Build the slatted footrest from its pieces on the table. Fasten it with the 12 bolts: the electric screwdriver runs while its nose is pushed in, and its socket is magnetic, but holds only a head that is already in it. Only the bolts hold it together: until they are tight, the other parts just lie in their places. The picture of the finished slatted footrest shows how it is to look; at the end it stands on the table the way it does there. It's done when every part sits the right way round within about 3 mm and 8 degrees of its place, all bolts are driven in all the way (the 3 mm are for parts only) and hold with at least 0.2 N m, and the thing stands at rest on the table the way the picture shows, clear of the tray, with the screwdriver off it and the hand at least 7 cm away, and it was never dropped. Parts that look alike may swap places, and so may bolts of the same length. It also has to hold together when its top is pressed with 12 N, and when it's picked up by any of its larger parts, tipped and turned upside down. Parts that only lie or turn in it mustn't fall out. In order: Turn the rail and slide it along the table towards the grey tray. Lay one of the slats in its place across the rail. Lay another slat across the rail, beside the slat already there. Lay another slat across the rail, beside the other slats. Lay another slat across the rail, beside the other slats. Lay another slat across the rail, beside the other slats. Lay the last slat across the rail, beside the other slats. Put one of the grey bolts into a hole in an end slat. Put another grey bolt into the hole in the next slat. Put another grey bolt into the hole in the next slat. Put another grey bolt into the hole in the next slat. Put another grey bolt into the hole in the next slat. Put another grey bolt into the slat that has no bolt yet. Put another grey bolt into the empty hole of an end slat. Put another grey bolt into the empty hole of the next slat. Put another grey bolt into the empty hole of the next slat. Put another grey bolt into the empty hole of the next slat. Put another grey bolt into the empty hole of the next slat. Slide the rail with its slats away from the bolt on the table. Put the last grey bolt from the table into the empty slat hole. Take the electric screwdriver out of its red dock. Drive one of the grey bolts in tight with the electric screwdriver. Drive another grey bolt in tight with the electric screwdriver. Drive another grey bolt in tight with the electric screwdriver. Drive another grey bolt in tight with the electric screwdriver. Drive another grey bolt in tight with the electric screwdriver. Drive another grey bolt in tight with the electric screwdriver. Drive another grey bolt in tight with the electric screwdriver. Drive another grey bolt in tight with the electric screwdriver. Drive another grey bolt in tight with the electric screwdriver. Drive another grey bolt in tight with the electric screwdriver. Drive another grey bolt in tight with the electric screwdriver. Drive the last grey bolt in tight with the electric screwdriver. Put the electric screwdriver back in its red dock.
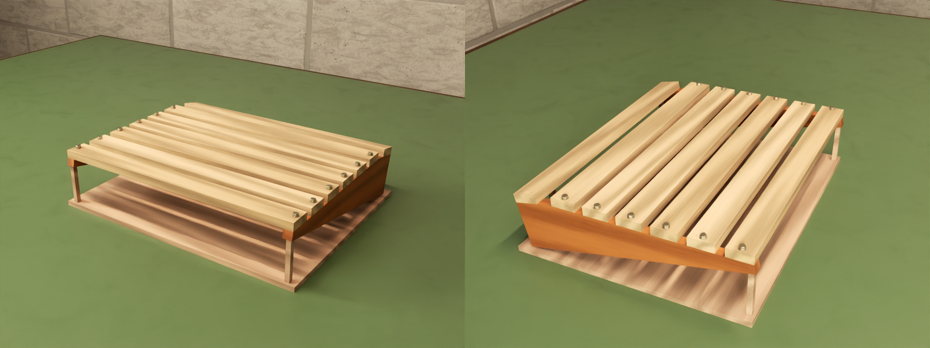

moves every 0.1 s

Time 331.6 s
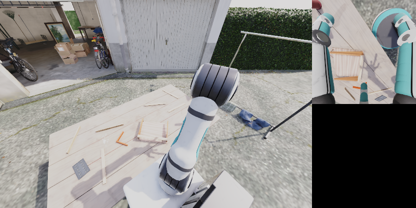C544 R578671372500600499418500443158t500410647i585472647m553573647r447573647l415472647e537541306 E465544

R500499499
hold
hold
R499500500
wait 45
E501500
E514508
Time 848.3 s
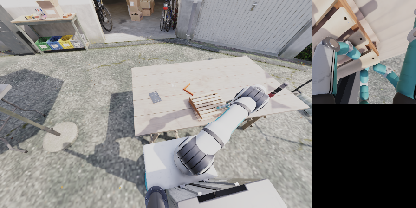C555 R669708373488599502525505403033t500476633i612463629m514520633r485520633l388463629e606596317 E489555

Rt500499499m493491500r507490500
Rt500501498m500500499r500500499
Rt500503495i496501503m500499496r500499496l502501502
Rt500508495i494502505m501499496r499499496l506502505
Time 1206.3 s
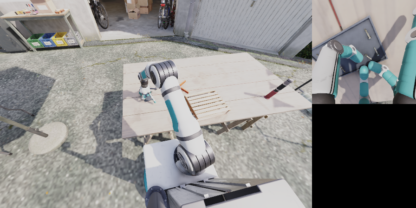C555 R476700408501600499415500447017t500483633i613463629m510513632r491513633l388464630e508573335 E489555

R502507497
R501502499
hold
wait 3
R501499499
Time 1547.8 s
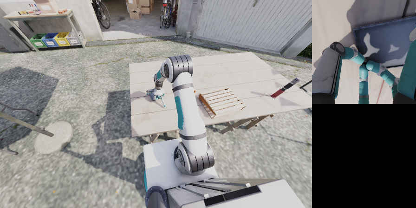C555 R506702405500600499568500573010t500487633i612463629m507510633r492510632l387463629e522567335 E489555

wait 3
R501500499
R501502500
R501503500500502500500
R499502499500510500500
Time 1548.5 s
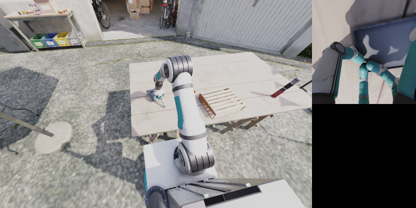C555 R506703405500600499569500573009t500487632i612463629m507510632r492510632l387463629e522567336 E489555

R496501498500519501500r500501500
R495501498501523501500
R495501498502524501500
R495502498502524501500t500499501m501501501r500501501
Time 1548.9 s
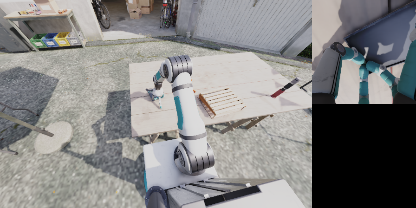C555 R504703405499600501587500549009t500488632i612463629m507510632r492510632l387463629e521567335 E489555

R495502498501524501500
R495502499500524500500
R495502500500524500500
R495502501500524500500r499501502
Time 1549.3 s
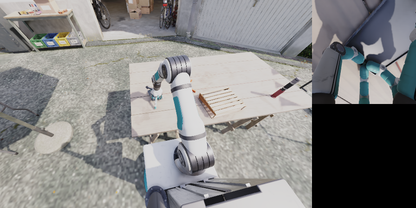C555 R501703406500600502599500516010t500487633i612463629m507510632r493511632l387463629e520567335 E489555

R495501501500524501500m501501502
R495501501500524501500
R495502501500524500500r499500502
R495502502500524500500m501502502
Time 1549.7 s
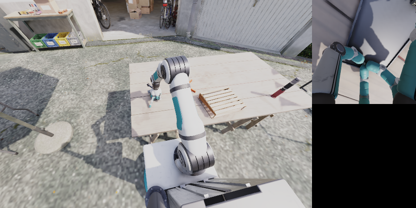C555 R499703407501600502598500481010t500487633i612463629m508510632r493511633l387463629e519568336 E489555

R496502503500524500500
R497501503499524501500
R497501503498522501500
R497501504498514501500m501503503r500499500
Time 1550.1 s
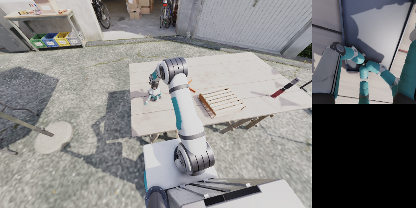C555 R497703408501600500587500450010t500487633i612463629m507510632r492511634l387463629e518570337 E489555

R497501503t500498500m503504504r499501500
Rt500497499m504506503r498502499
Rt500497500
Rm504506503
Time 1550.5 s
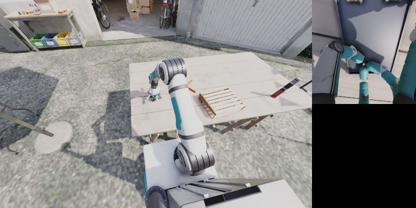C555 R496703409500600500584499446014t500485632i612463629m508512632r491512633l387463629e518571337 E489555

R501500499
R501497499m503504504r501500500
R501493499t500501500m501500502r501499500
R500490496501496500500t500502499i499501501m499498499r501498499l501500501
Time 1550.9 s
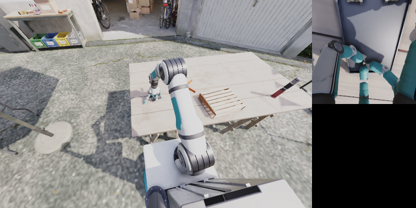C555 R496702409500600499584499446019t500484633i612463629m511516634r490513633l387463629e518570337 E489555

R500487492501491500500t500505497i497501503m497495495r502497497l503501503
R500482489500486500500t500501500i501500500m498498498r501500500l501500500
R500479487499484500500t500499501m499499500l499500499
R499481489500486500500r499501501
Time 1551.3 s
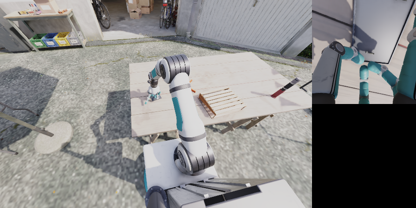C555 R496695405500600500593500462013t500486632i613463629m509512632r492512632l390464632e518564332 E489555

R499487491500490500500l496499496
R500493495500495500500l497499497
hold
hold
hold
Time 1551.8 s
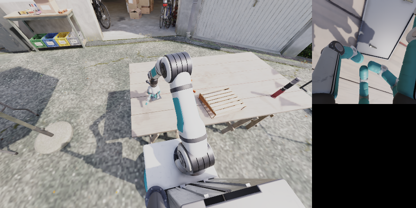C555 R495692403501600500596500471014t500485633i613463629m509512633r491512632l389464631e518561330 E489555

hold
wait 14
R501500500500498501500t500498500m501502500r499502500
R502503502500492500500t500497500
R503507504500486500500t500498500
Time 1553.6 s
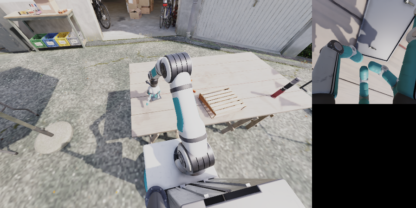C555 R496693404501600500598499478018t500483633i613463629m510514633r490514632l389464631e518562331 E489555

R504511507501477500500m501501500
R505513509501472500500
R504515508501474500500
R503515506501480501500
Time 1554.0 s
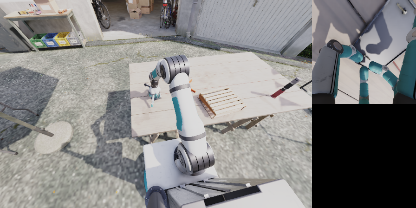C555 R497699407500600501599500515019t500483633i613463629m510514633r490514632l389464631e518567334 E489555

R502512502500489500500
R501507501500496500500
hold
R501500499
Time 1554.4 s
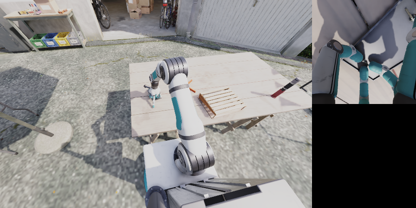C555 R497702408500600501598500521019t500483633i613463629m510514633r490514632l389464631e518569336 E489555

hold
hold
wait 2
R501501499
R501503499
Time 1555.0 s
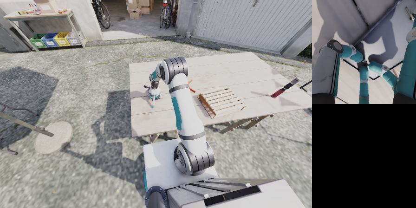C555 R497703408500600501598500521019t500483633i613463629m510514633r490514632l389464631e518569336 E489555

R501504499
R501503500
R501502499
R501502499t500501500m500499500
Rt500504500m498496500r502497500
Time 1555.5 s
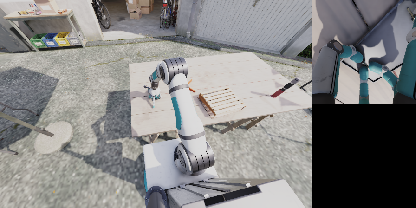C555 R497704408500600501598500521018t500484632i613463629m510514632r490514632l389464631e518570337 E489555

Rr502497501
Rt500503501m498497501r502497501
R501502498t500501500i499500501m499500500r500499500l499500499
Rt500503498i497501502m498498498r501498498l501500501
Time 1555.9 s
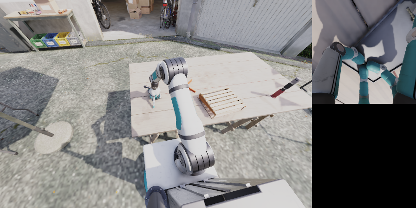C555 R497704408500600501598500521010t500488632i613463629m508510632r492511632l389464631e518570337 E489555

Rt500505497i494502506m497496497r503497497l504501504
R501502498l506502505
R501502498500500500500t500501500i494502505m499499500r501499500l506502505
Ri494502505l504501503
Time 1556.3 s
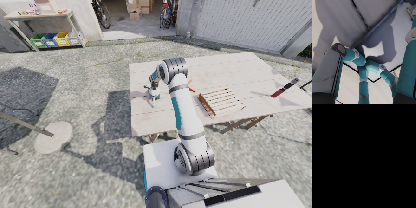C555 R497704408500600502598500521005t500491630i611464631m507508631r493509631l392465634e518570337 E489555

R501501498i494502505
R501499498i494502505m498500500r502499499
R502496498t500501500l504501503
R502491499i494502505l504501503
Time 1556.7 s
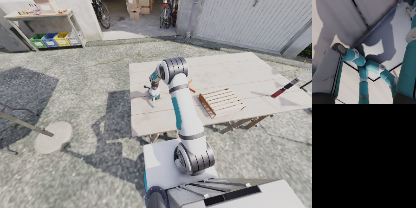C555 R497703408500600501598500521005t500491631i607465634m507508631r493509631l395466636e518570336 E489555

R501487499i494502505l504501503
R500486499i494502504m498499499r502498499l503501502
R501488499
R503492503499499502500
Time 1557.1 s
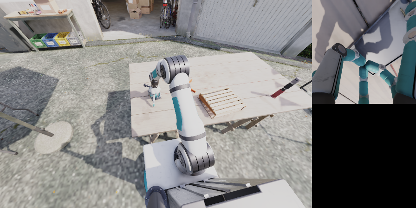C555 R497698408500600501598500521005t500491631i601467639m507508631r493509631l399467638e519567334 E489555

R505496506498497506500i498500501l502501501
R508500512496495511500t500501499
R510500517494492516500
R511501519493491518500
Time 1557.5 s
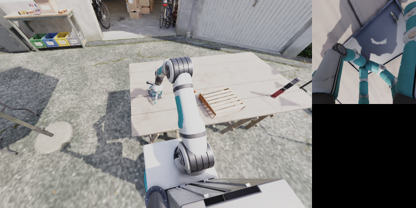C555 R500698413482598493594519529004t500491630i599467639m507508631r493508631l400468639e524571338 E489555

R511502519494492518500t500501500
R508505515495494514500
R506506510497496509500
R503506504499498505500m498499499
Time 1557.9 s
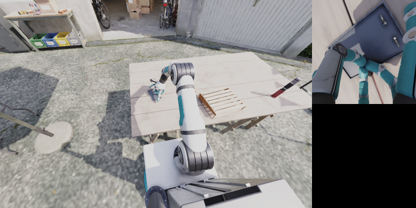C555 R502700419466593485586537535004t500492631i599467639m507508631r493508631l401468639e531581345 E489555

R501504501500499502500r503499499
R501502500
hold
hold
hold
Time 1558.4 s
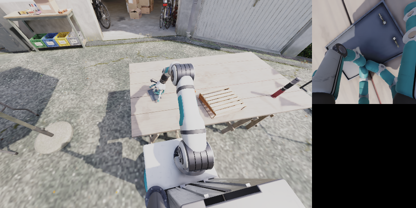C555 R502701419465593485586538535004t500492631i599467639m507508632r493508632l401468639e531583346 E489555

hold
hold
Rm497499498
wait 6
R501501500i499501501l501500501
R501503500i498501501l502501501
R502503500i497501502r503499498l503501502
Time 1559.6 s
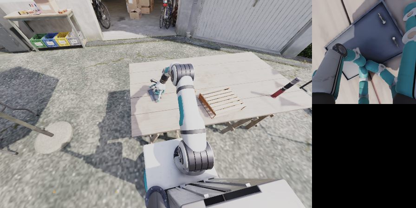C555 R502702419465593485586538535003t500492631i599468640m507507631r493508631l401468640e531584346 E489555

R502504499i497501502r503500499l503501502
R503504500i497501502m497500499r503501499l503501502
R504503500m497501500r503502500
R504501500499500502500
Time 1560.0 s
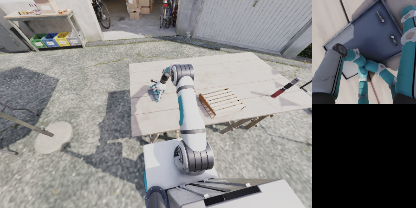C555 R503702420466593485586537535002t500492631i595469642m507505630r493506630l405469642e532584347 E489555

R505498500498500504500i501500500l500500499
R505496500498500505500
R505495501498500505500m497502500l498499499
R505496501499500504500t500500501r504500499
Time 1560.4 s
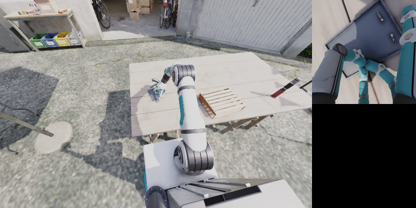C555 R504701420460590483583543534003t500492630i597469642m507507632r493508632l404469641e534586347 E489555

R506498501i501500499r504500498
R505500501501500499500
R503502501502500496500
R502503500503500491500t500501499m497500499r503498498
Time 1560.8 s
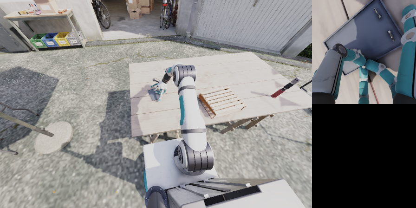C555 R505701421461591484584542535004t500491632i597469641m506507632r494509632l403468641e534586347 E489555

R502503499505500487500
R502502499506500486500
R502501500506500487500
R502501500505500489500
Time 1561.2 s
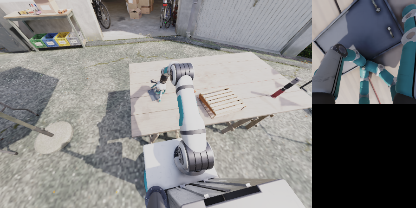C555 R507703421479597491590523537001t500492631i597469641m505506631r495508631l403468641e530581345 E489555

R502501500504500491500
R501499499502500495500
R500496499t500502499r501500500
R500491499
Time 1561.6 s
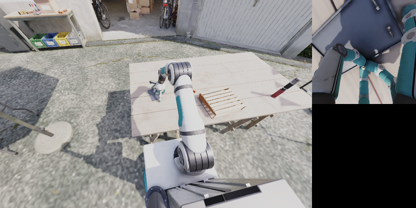C555 R507703421487599494592514538002t500492631i597469641m505507631r495508631l403468641e527580344 E489555

R500486499501500499500t500501500m499500500l499500500
R500482498503500494500r500499499
R499481498505500488500
R499486499504500489500l499500499
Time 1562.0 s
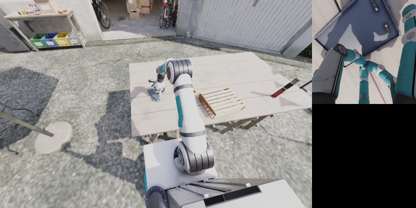C555 R507697421493600497592508538002t500492631i597469641m505507631r494508632l402468641e525574340 E489555

Rt500501499r501499499l498499498
hold
Rl501500500
hold
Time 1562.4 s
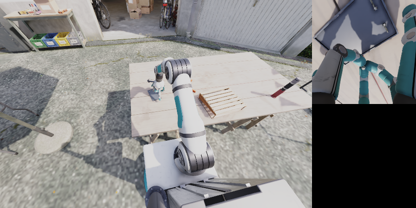C555 R507695421500600499593500538001t500492631i597469641m505507631r494508631l402468640e524573340 E489555

Rt500501500
hold
hold
hold
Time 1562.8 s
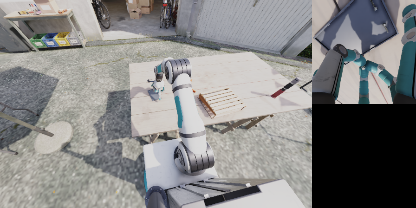C555 R507695421500600499593500538001t500492631i597469641m505507631r494508631l403468641e524573340 E489555

Rm499499500
hold
Rt500501499
hold
hold
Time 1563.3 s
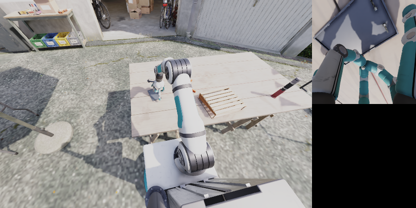C555 R507695421500600499593500538001t500492631i597469641m505506631r494508632l403468641e524573340 E489555

hold
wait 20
R502498499
R505494497
R509489495
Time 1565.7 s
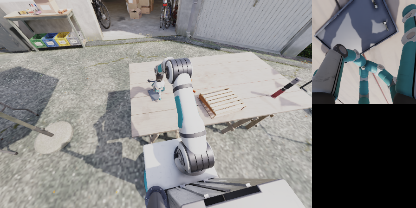C555 R508694421500600499592500538001t500492631i597469641m505506631r494508632l403468641e524573339 E489555

R516481492
R523474490
R529468487500501500500
R533465484
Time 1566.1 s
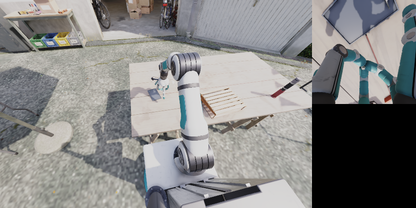C555 R518683416500600500593500537001t500492631i597469641m505506631r494508632l403468641e529564334 E489555

R537466481500502500500
R539471479
R542478479
R545485478499501500500
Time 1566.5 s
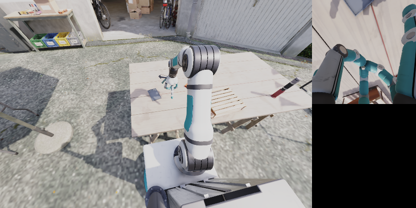C555 R534672407500600500593500536001t500492631i597469641m505506631r494508632l403468641e536552324 E489555

R548492477499502500500
R549497477
R548499477500501499500
R548499477500502499500
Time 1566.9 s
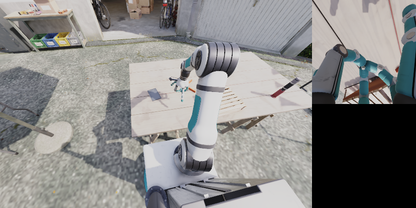C555 R554671398500600500594500534001t500492631i597469641m505506631r494508632l403468641e544547318 E489555

R548500478
R549501478500502500500
R549500477
R549499477
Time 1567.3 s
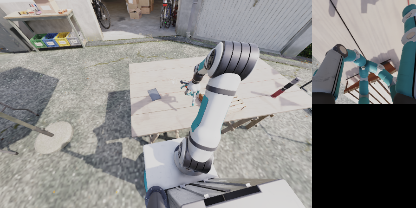C555 R575671388499600500595501532001t500492631i597469641m505506631r494508632l403468641e552545313 E489555

R548499476499501499500
R547498476500502499500
R547499477500502499500
R547501477500502500500r501499500
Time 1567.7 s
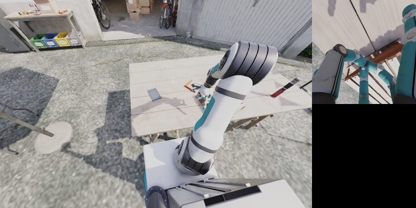C555 R595671378500600500596500529001t500492631i597469641m505506631r494508632l403468641e559544308 E489555

R547505479
R545508480500501499500
R539509481500501499500t500502499
R532509483r501498499
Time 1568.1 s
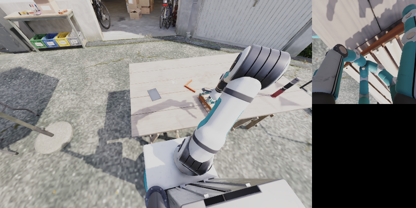C555 R613675370499600500596501528000t500493631i597469641m505506632r494508632l403468641e567546307 E489555

R523509488500501499500
R515508493m499499499
R507504497
R502500498
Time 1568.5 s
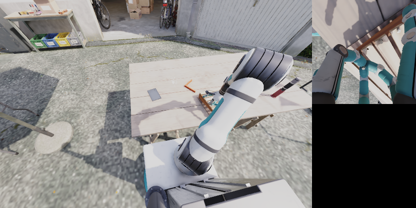C555 R618678368500600500596500527000t500493631i597469641m505506632r494508632l403468641e571548307 E489555

hold
hold
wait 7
Rr502498498
hold
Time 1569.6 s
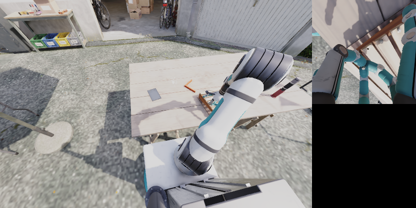C555 R618677368500600500596500527000t500493631i597469641m505506632r495508632l403468641e571547307 E489555

hold
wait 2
R499500500
R498504502
R497508505
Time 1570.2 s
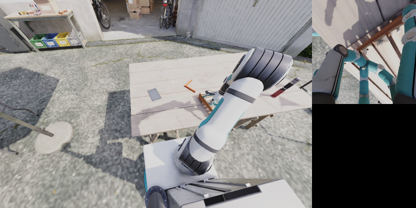C555 R618678368500600500596500527000t500493631i597469641m505506632r495508632l403468641e571548308 E489555

R496513507
R496515507
R497512504500500500500
R498507500
